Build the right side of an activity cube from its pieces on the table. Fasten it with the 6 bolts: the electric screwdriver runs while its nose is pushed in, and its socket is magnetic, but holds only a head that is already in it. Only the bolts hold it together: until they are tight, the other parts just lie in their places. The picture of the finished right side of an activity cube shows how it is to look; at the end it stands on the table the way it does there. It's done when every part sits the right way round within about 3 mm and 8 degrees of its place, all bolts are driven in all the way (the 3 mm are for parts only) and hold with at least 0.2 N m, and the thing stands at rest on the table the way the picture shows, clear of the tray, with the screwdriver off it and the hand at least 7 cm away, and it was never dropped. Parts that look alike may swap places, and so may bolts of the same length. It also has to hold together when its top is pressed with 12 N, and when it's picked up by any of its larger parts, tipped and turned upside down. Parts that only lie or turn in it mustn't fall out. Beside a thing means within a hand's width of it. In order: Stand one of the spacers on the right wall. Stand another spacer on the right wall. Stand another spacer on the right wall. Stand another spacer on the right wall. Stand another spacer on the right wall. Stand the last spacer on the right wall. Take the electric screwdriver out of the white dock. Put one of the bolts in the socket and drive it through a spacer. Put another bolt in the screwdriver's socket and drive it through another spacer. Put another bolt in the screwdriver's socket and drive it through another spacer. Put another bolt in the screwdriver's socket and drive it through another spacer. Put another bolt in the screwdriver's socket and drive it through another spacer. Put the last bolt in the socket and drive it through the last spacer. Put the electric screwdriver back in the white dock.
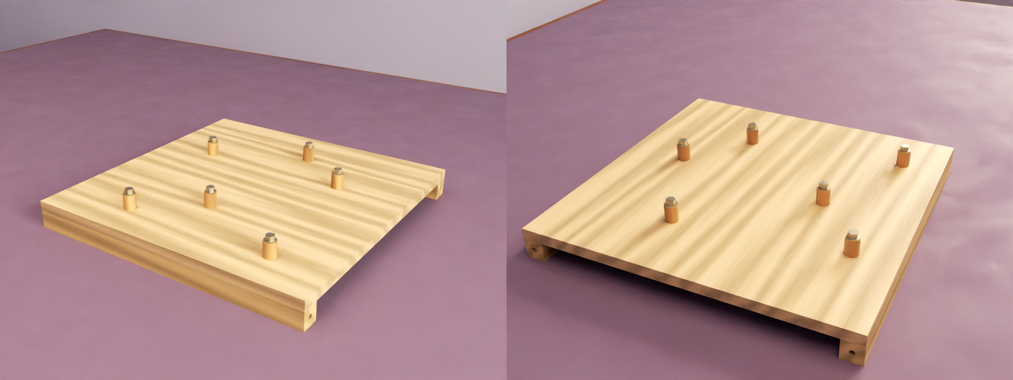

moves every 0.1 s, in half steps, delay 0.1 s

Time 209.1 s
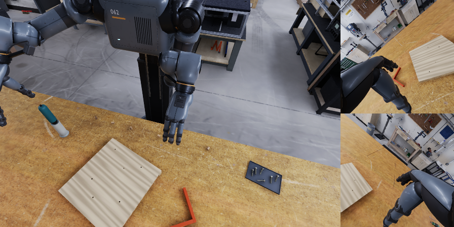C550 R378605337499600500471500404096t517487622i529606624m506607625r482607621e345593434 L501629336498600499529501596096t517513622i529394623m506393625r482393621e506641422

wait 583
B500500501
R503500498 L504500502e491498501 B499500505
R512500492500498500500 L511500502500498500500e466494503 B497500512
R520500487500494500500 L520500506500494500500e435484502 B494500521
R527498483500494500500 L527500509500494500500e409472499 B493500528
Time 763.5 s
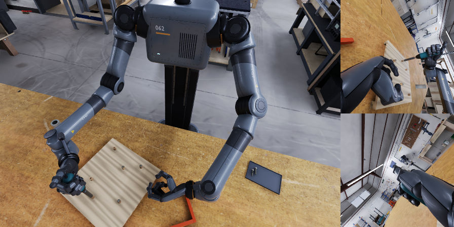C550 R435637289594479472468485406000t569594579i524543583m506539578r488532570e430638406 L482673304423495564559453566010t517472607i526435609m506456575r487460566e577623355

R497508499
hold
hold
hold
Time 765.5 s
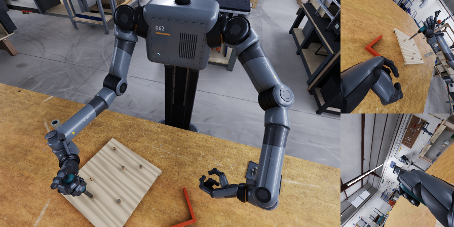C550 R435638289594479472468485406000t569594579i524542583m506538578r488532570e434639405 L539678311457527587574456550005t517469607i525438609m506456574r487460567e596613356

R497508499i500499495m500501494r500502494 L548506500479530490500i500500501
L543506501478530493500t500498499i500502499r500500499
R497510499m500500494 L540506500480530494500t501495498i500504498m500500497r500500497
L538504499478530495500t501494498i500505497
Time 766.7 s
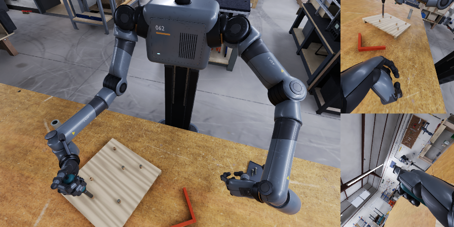C550 R435638289594479472468485406000t569594579i524542583m506538578r488532570e434638404 L567683313515570570594468512002t517467608i525440609m506456575r487460566e603605357

L528506503478528507500
L529506505480530506500
L529504505481530508500
L527504501480528510500
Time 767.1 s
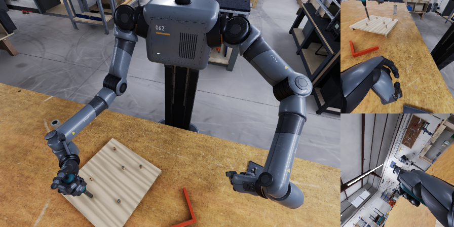C550 R435638289594479472468485406000t569594579i524542582m506538578r488532570e434638404 L574684314524581553597474495002t517467608i525440609m506456575r487460566e608603360

L529506500482528512500
L527508501482530512500
L525508505483530514500
L525506505484528513500
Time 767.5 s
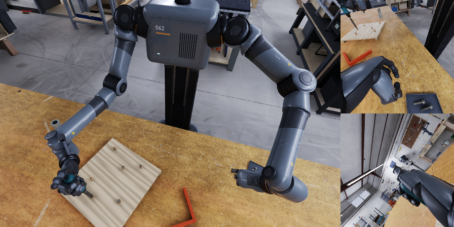C550 R435638289594479472468485406000t569594579i524542582m506538578r488532570e434638404 L580686314526590535596482477002t517467608i525440609m506456575r487460566e613601364

L527506504485528514500
L525506503485530517500
L524506501486530516500
L523508502488528518500
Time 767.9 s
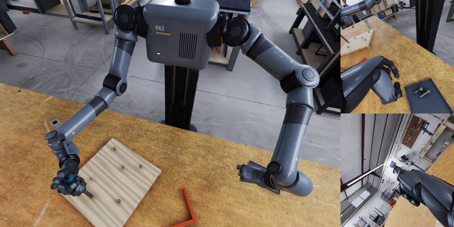C550 R435638289594479472468485406000t569594579i524542582m506538578r488532570e434638404 L586688314521596519590489458002t517467608i525440609m506456575r487460566e616600368

L523508502488528518500
L524508504489528519500e507494507
L521510503490528518500
L520510501492528517500
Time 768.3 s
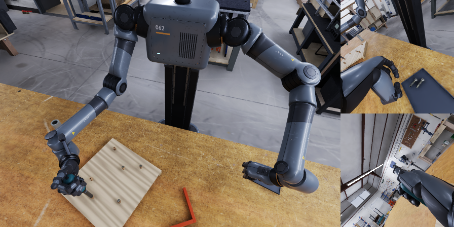C550 R435638289594479472468485406000t569594579i524542582m506538578r488532570e434638404 L591689315509599507580497440002t517467608i525440609m506456575r487460566e618600370

L517512501494526516500
L513512501496518512500
L510514501498510508500
hold
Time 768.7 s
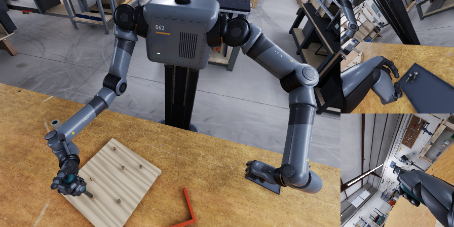C550 R435638289594479472468485406000t569594579i524542582m506538578r488532570e434638404 L594692315500600503571502430002t517467608i525440609m506456575r487460566e617602370

hold
hold
hold
hold
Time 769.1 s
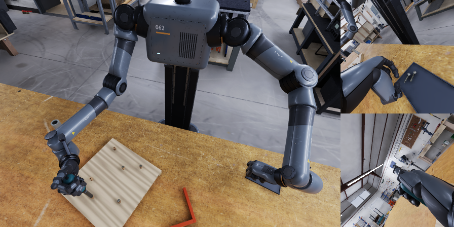C550 R435638289594479472468485406000t569594579i524542582m506538578r488532570e434638404 L594692315500600503571502429002t517467608i525440609m506456575r487460566e617602370

R497508499
R498502501
R498496501e492504510
R498488501
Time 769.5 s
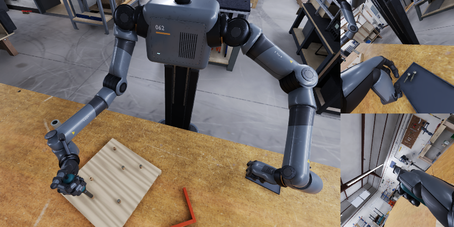C550 R435637289594479472468485406000t569594579i524542582m506538578r488532570e433638405 L594692315500600503571502429002t517467608i525440609m506456575r487460566e617602370

R498482501e488502510 L500500500
R500474500i500499495
R501472502m500501494r500502494
R502476503
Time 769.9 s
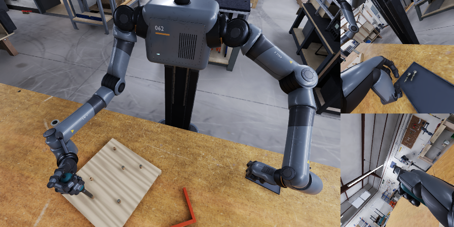C550 R435633289593478472468485406000t569594579i524542582m506538577r488531569e431639407 L594692315500600503571502429002t517467608i525440609m506456575r487460566e617602370

R501482502
R500490500
hold
hold
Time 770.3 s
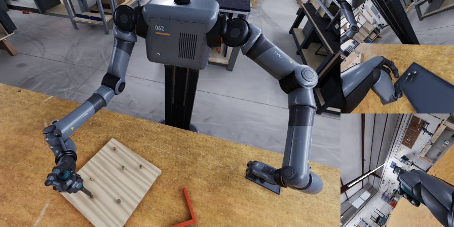C550 R435631289593478472468485406000t569594579i524542582m506538577r488531569e431639407 L594692315500600503571502429002t517467608i525440609m506456575r487460566e617602370

hold
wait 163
L499502503500498500500
L504506509500490500500
L508510519500480500500
